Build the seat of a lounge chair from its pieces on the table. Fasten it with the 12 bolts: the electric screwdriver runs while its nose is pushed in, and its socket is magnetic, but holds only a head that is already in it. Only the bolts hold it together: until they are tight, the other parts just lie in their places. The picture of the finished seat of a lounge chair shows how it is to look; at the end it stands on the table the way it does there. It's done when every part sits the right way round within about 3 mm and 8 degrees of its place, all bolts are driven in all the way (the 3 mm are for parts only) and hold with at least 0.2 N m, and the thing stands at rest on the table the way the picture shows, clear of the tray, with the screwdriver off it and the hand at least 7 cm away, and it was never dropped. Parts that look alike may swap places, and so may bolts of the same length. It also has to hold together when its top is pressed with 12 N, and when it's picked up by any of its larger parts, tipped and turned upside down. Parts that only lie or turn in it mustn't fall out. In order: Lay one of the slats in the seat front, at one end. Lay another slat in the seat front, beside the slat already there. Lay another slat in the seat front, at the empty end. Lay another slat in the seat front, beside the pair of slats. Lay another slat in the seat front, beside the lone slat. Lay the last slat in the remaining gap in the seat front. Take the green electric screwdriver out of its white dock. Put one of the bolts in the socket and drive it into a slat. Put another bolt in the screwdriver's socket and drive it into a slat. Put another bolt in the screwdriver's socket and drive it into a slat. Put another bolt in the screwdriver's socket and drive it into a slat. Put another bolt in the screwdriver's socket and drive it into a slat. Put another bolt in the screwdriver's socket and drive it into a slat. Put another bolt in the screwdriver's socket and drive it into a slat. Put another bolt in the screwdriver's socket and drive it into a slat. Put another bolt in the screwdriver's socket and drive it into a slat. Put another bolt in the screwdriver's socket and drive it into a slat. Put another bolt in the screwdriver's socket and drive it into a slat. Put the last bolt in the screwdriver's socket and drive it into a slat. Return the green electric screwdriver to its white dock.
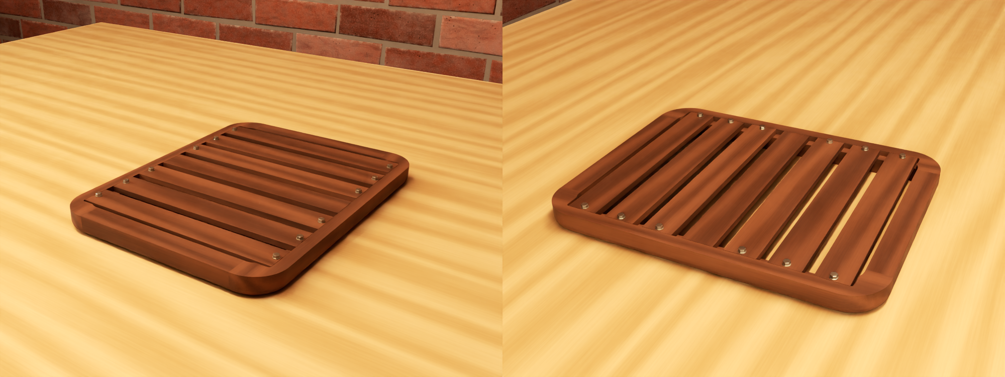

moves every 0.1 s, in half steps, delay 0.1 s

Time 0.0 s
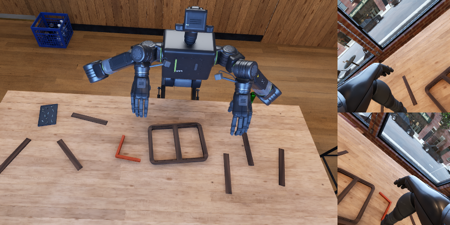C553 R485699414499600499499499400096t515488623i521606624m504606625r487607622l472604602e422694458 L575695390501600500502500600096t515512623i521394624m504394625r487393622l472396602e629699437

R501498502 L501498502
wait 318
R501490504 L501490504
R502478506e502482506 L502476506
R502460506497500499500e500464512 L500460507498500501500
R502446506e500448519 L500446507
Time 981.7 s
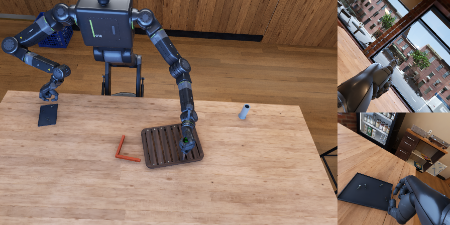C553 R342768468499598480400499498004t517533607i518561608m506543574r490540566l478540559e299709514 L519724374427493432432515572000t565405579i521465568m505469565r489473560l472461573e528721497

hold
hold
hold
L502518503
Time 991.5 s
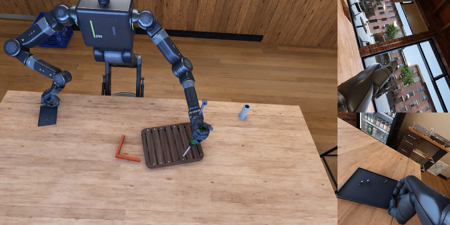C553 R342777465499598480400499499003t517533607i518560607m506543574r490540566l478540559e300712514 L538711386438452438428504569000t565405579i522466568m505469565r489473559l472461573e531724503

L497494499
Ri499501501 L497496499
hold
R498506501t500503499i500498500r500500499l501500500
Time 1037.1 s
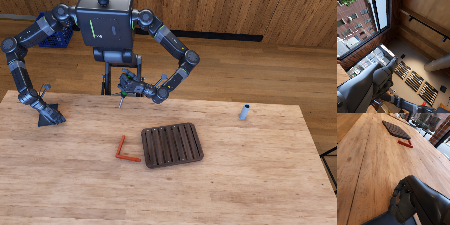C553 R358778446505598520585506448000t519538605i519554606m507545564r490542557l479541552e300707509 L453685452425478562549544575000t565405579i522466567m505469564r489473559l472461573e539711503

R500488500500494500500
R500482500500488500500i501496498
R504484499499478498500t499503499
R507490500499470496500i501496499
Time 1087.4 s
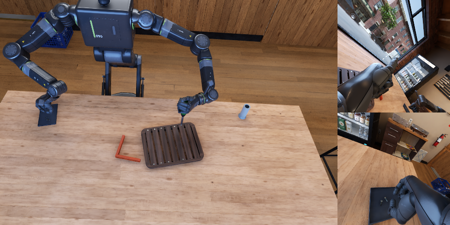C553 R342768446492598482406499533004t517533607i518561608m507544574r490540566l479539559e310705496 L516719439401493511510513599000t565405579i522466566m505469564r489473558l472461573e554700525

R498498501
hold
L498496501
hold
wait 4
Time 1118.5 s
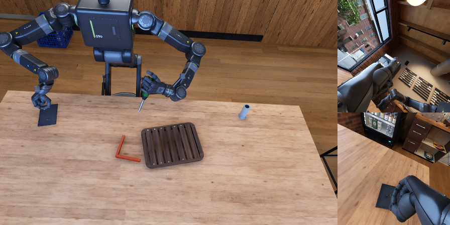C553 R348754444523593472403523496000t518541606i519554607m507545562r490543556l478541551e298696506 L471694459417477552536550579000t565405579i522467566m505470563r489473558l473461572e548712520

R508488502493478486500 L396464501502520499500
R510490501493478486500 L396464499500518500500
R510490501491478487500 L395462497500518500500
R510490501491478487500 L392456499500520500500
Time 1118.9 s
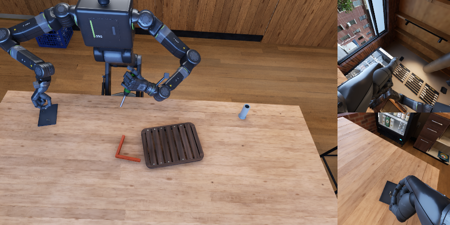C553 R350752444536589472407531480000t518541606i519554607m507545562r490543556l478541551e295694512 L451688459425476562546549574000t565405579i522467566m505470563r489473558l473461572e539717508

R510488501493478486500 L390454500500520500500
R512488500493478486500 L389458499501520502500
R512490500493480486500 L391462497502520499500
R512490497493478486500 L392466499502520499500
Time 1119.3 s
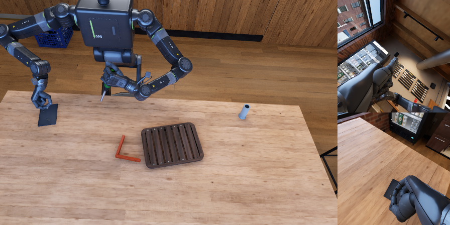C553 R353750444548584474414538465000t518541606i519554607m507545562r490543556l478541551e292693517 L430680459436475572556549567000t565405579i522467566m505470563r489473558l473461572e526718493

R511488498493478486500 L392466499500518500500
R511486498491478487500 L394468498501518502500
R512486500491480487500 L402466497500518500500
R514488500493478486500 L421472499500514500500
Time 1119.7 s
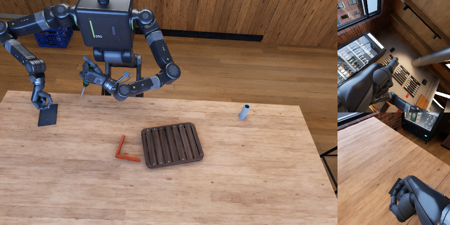C553 R355748443559578478424543451000t518541606i519554607m507545562r490543556l478541551e290691522 L409674459446474580564548560000t565405579i522467566m505470563r489473558l473461572e508717480

R514488500493478486500 L449478502500510500500
R514488500493478486500 L478488503
R514488500491480487500
R513488498492480488500
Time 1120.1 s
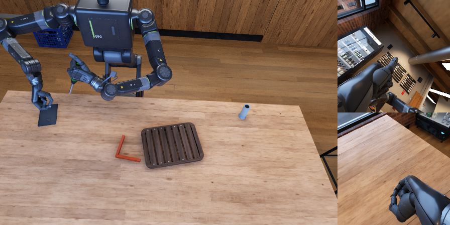C553 R357746443568571483435547440000t518541606i519554607m507545562r490543556l478541551e289690525 L403672459450473582567548557000t565405579i522467566m505470563r489473558l473461572e501715476

R512488500492482488500
R509488499494482487500
R511490498494482487500
R513490498494482487500
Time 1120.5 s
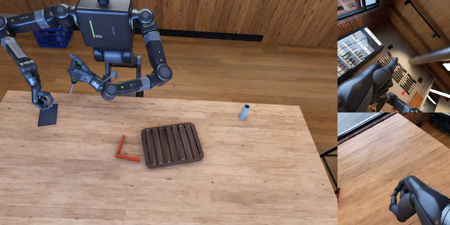C553 R360744443576564490449549429000t518541606i519554607m507545562r490543556l478541551e288689527 L403672458449473582567548557000t565405579i522467566m505470563r489473558l473461572e501715476

R513492498493482490500
R513490501493482490500
R512490500493482490500e499494498 L502496503498500501500
R513490501495482489500
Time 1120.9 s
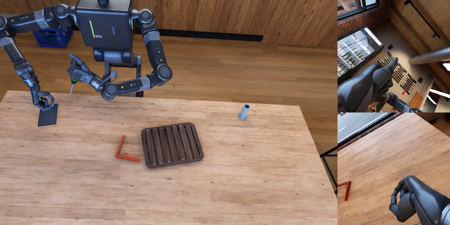C553 R362742443581558497462549422000t518541606i519554607m507545562r490543556l478541551e288689528 L403672458449473582567548557000t565405579i522467566m505470563r489473558l473461572e501715476

R512490500495482489500
R513490498494482487500 L502496503
R513490498492482488500
R514492500492482488500
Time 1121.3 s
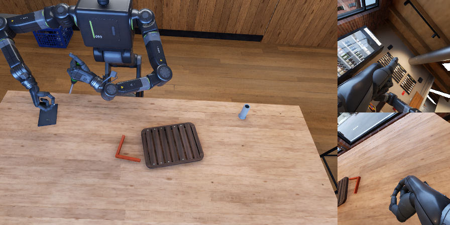C553 R364740443586551506476549416000t518541606i519554607m507545562r490543556l478541551e288689526 L403672459449473582567548557000t565405579i522467566m505470563r489473558l473461572e501715476

R513490498492480488500
R513490498494480487500
R513490498494480487500
R513490498493480486500
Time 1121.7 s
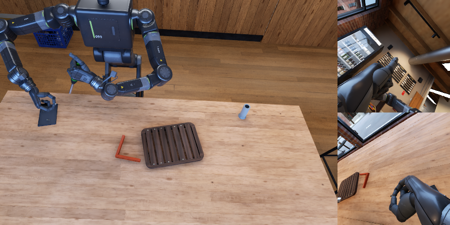C553 R366739443588544515492546412000t518541606i519554607m507545562r490543556l478541551e289692524 L403672459449473582567548557000t565405579i522467566m505470563r489473558l473461572e501715476

R513490498491478487500
R515490497491478487500
R518488498492478488500
R519488500494478487500
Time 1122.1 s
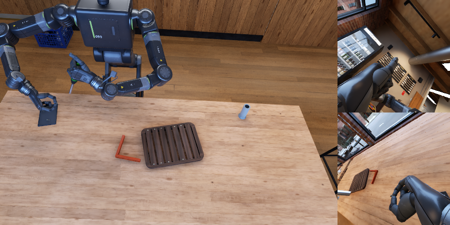C553 R368737442589537526509541409000t518541606i519554607m507545562r490543556l478541551e291696521 L403672459449473582567548557000t565405579i522467566m505470563r489473558l473461572e501715476

R519490500493478486500
R521490499493478486500
R519488497493480486500
R521486499493480486500 Lm500496494
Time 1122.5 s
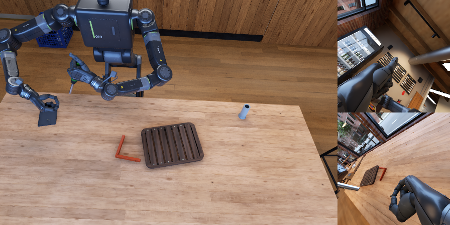C553 R371735442588531536524536410000t518541606i519554607m507545562r490543556l478541551e293700518 L403672459449473582567548557000t565405579i522467566m505470563r489473558l473461572e501715476

R519486500491478487500
R522486500492478488500
R525480498492478488500
R532476501494478487500t500505497
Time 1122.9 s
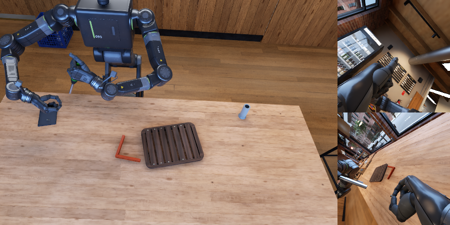C553 R375732442584525549542528414000t518541606i519554607m507545562r490543556l478541551e299706511 L403672459449473582567548557000t565405579i522467566m505470563r489473558l473461572e501715476

R537470502493478486500
R543466503493480486500
R544466505493482490500e524502470
R538470506497490495500
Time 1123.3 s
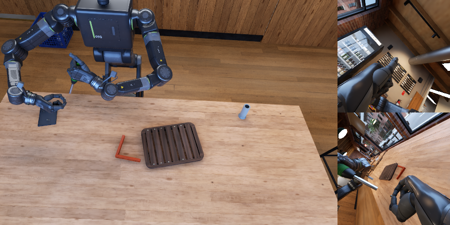C553 R382727442578520559556520420000t518541606i519554607m507545562r490543556l478541551e304708505 L403672458449473582567548557000t565405579i522467566m505470563r489473558l473461572e501715476

R529476507
R519484507
R512488504
R508492502
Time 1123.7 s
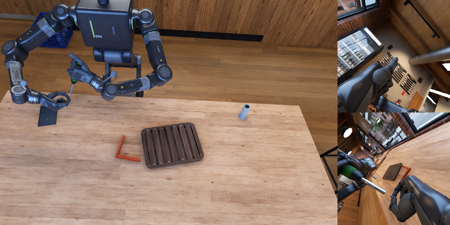C553 R386723443577520560557519420000t518541606i519554607m507545562r490543556l478541551e304707503 L403672459450473582567548557000t565405579i522467566m505470563r489473558l473461572e501715477

hold
hold
hold
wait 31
R502496503498502501500
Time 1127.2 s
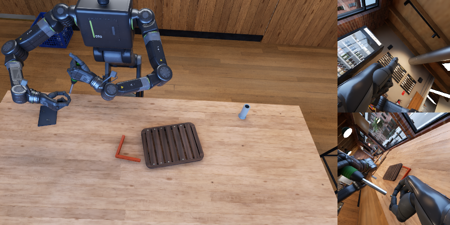C553 R386723443577520560557519420000t518541606i519554607m507545562r490543556l478541551e304707503 L403672459449473582567548557000t565405579i522467566m505470563r489473558l473461572e501715477

R503492505494512499500
R504488507489522498500
R504486507486528497500
R505488504487528499500
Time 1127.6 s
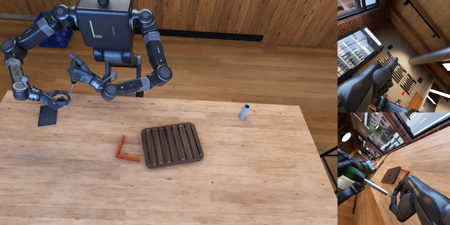C553 R387722444584522549548514413000t518541606i519554607m507545562r490543556l478541551e300707509 L403672459449473582567548557000t565405579i522467566m505470563r489473558l473461572e501715476

R504492502492520498500
hold
hold
hold
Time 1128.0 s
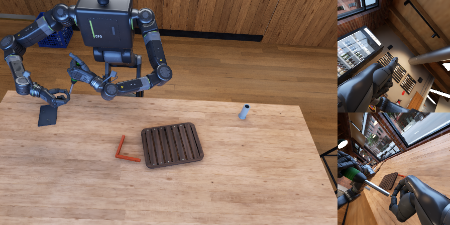C553 R388721443588523541540510409000t518541606i519554607m507545562r490543556l478541551e298706512 L403672458449473582567548557000t565405579i522467566m505470563r489473558l473461572e501715477

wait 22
R502496503
R505494504
R505492504
R505492504
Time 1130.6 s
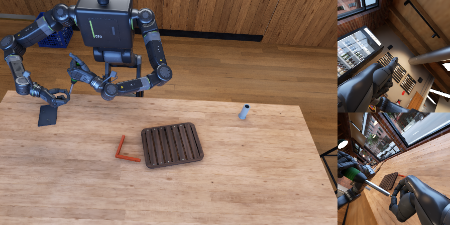C553 R388721444588523541540510409000t518541606i519554607m507545562r490543556l478541551e298706512 L403672459449473582567548557000t565405579i522467566m505470563r489473558l473461572e501715476

R505492504501498502500
R505492504501494502500
R504494502503490501500
R503496501506488501500
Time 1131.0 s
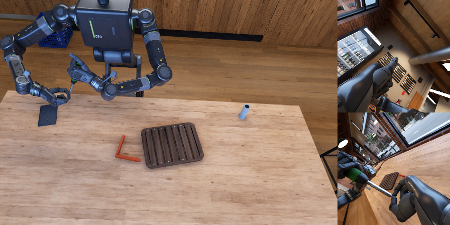C553 R388720444587523543541511409000t518541606i519554607m507545562r490543556l478541551e298706512 L403672459450473582567548557000t565405579i522467566m505470563r489473558l473461572e501715476

R503494501508486502500
R503494498508482502500
R506496498508480502500
R507496500508480502500
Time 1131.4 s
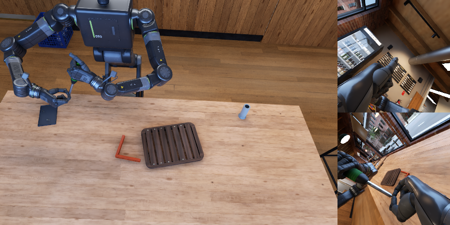C553 R388719444582521554551516416000t517541606i519554607m507545562r490543556l478541551e302706506 L403671459449473582567548557000t565405579i522467566m505470563r489473558l473461572e501715476

R506496501507486500500
R505494504502496499500
R502494506496508501500e489492512
R501494504493516500500
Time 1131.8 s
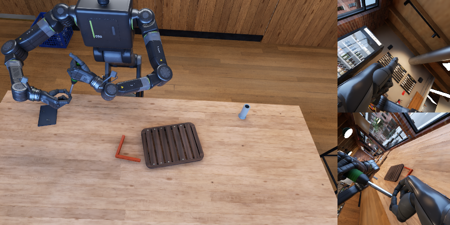C553 R389719444578519560557519420000t517541606i519554607m507545562r490543556l478541551e303706504 L403672458449473582567548557000t565405579i522467566m505470563r489473558l473461572e501715476

R499496503492516498500
R499502503494510499500
R497506502498502501500
R494514502501496502500
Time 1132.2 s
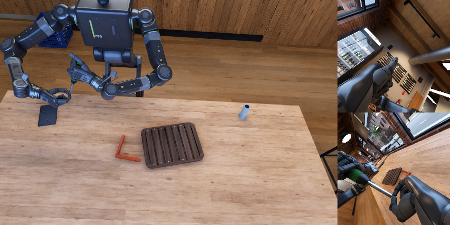C553 R388719444583521552550515415000t517541606i519554607m507545562r490543556l478541551e301706507 L403672459449473582567548557000t565405579i522467566m505470563r489473558l473461572e501715477

R493520500503494501500
R493522500
R494516502i501495497
R497508502i501496499
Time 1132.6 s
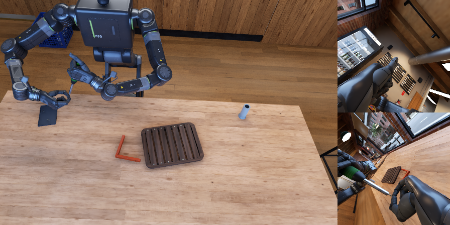C553 R387723443581521554552516416000t518542605i519552606m507545562r490543556l478541551e302708507 L403672458450473582567548557000t565405579i522467566m505470563r489473558l473461572e501715477

hold
R504496502i501496498
Rt501505497
Ri500496498
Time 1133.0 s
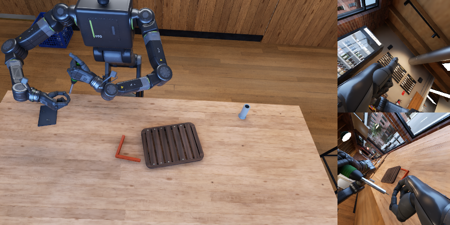C553 R386724444581521554552516416000t518542606i520552607m507545562r490543556l478541551e302708507 L403672459450473582567548557000t565405579i522467566m505470563r489473558l473461572e501715477

hold
hold
hold
hold
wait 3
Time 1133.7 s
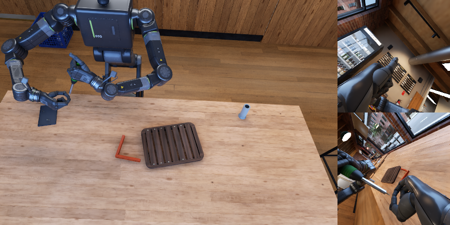C553 R386724444581521554552516416000t517542606i519552607m507545562r490543556l478541551e302708507 L403672459449473582567548557000t565405579i522467566m505470563r489473558l473461572e501715477

hold
hold
hold
hold
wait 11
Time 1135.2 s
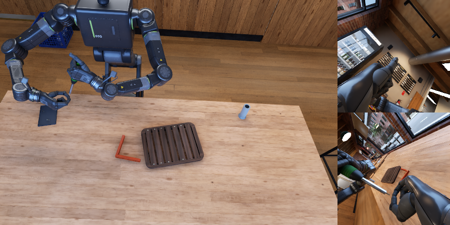C553 R386724444581521554552516416000t517542606i519552607m507545562r490543556l478541551e302708507 L403672459449473582567548557000t565405579i522467566m505470563r489473558l473461572e501715477

hold
hold
hold
hold
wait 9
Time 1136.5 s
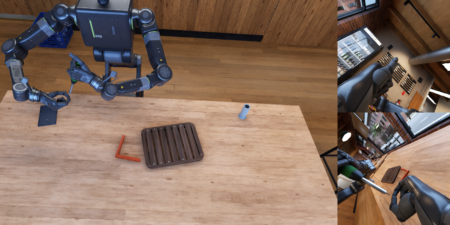C553 R386724444581521554552516416000t517542606i519552607m507545562r490543556l478541551e302708507 L403672459449473582567548557000t565405579i522467566m505470563r489473558l473461572e501715477

hold
hold
hold
hold
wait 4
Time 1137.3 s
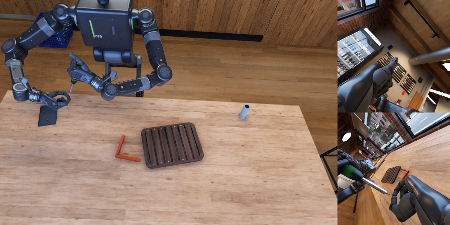C553 R386724444581521554552516416000t517542606i519552607m507545562r490543556l478541551e302708507 L403672459449473582567548557000t565405579i522467566m505470563r489473558l473461572e501715477

hold
hold
hold
hold
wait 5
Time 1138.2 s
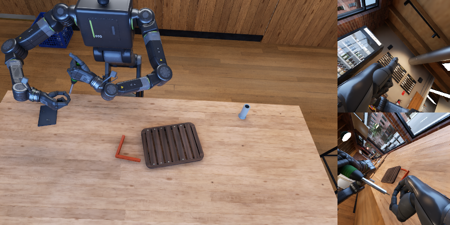C553 R386724444581521554552516416000t517542606i519552607m507545562r490543556l478541551e302708507 L403672459449473582567548557000t565405579i522467566m505470563r489473558l473461572e501715477

R501498502
R493502500
R481504500 L504498502
R463500495 L519502492500494500500
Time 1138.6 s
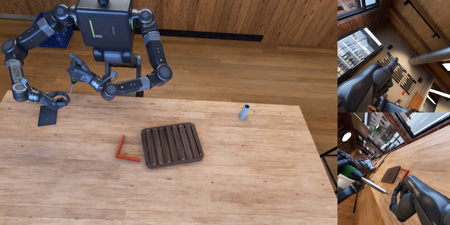C553 R385724443581521555552516416000t517542606i519552607m507545562r490543556l478541551e302708507 L403672459450473582567548557000t565405579i522467566m505470563r489473558l473461572e501715477

R450494492 L540508481502486499500
R452498493490494499500t501503498i501498499m500500502r500499501l500500501 L566512469505478497500
R465506501478484500500t500497500i499503500m500500504r500498504l501498503 L583514462507472496500
R474516508467476500500t500492501i499508501m500498508r500499506l501498504 L591518457506470494500
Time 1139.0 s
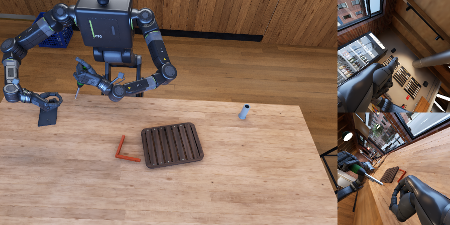C553 R375725442579524556556511418000t518541605i520552607m507545564r490542557l478541553e302708508 L413674452439471574559545567000t565405579i522467566m505470563r489473558l473461572e512716482

R470520513458470501500t500492502i499508502m499500507r500498508l501498507 L592522451506468494500
R461526514453466502500t500495501i499505501m499499507 L590526451507468496500
R458528513452464503500t500498500l500500503e516500477 L586530453507468496500
R457528514452464503500m500500502r500500501 L587528455507470496500
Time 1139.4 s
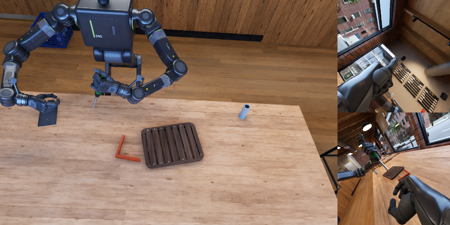C553 R367731445566543562572489432003t518534607i518560608m506543573r490540565l479539559e305709504 L429680442423471557545539581000t565405579i522467566m505470563r489473558l473461572e525716491

R458528516452464503500m500500501r500500501 L590524451506470494500
R459528517453464505500 L591522452508468495500
R458528516454462506500 L589522456508468495500
R455530515455460508500 L589524456507468496500m500496494
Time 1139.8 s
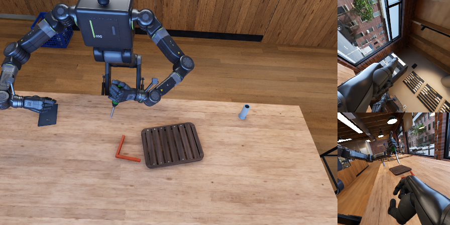C553 R358738447549565559587473458003t518533606i518560608m506543574r490540566l479539559e307709501 L446685431412471537527533591000t565405579i522467566m505470563r489473558l473461572e534715499

R455530515458460509500 L588522452506470494500
R456530517460460512500 L584522450507468493500
R457532519460458516500 L575520451507470493500
R455532520463458520500 L575520451507468496500
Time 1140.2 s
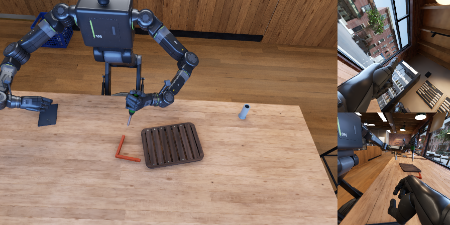C553 R348746450528583549596473491003t518533606i518560608m506543574r490540566l479539559e307708500 L462690420405474516509527596000t565405579i522467566m505470563r489473558l473461572e539714504

R453532519464458521500e486480504 L581520449507468496500
R453536519465458523500 L585522451508468495500
R454542518466458525500 L586518453507468493500
R454552518467460526500 L586516453507468493500
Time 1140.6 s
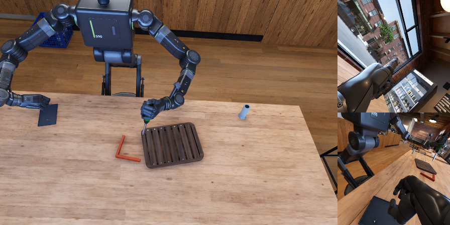C553 R338754452502595531597490523003t518533606i518560608m506543574r490540566l479539559e304705502 L478695408403477494489522597000t565405579i522467566m505470563r489473558l473461572e541713508

R453562519469462525500 L586514449508468495500
R467558515478472517500 L584516452508468495500
R484548508 L583520455507468493500
R498530501 L583522455507468493500
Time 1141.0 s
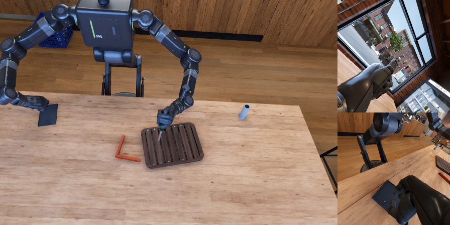C553 R330765454486598515590507542003t518533606i518560608m506543574r490540566l479539559e302706505 L495699397406481472469518593000t565405579i522467566m505470563r489473558l473461572e542712508

R501516502 L584520452508468495500
R501504502 L581520452508468495500
R501502502 L582520454508468495500
L581522456507468493500
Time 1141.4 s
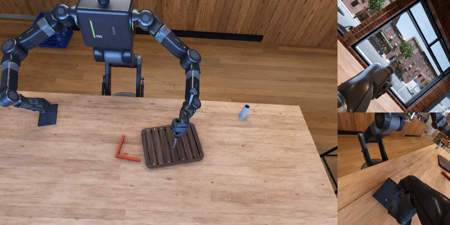C553 R331768454486598515591507542003t518533606i518560608m506543574r490540566l479539559e303707505 L509703387412486454452515587000t565405579i522467566m505470563r489473557l473461572e542712507

L580524457507468493500
L574534459508470495500
L566542459507472496500
L543542472505480497500
